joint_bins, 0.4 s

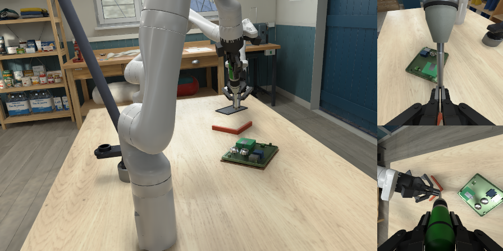R joints 30 18 -24 95 -1 41 -51, 387 109 1061, 18 44 -88, 4 -90 -44, 37. L joints -51 65 -72 103 17 58 90, 425 211 908, -24 -68 -69, -94 34 0, 2. Camera 71 -945 1265, 12 93 -34, 99 -16 -7

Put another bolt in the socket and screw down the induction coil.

128 128 128 128 128 128 128 85 128 128 128 129 128 128 128 47
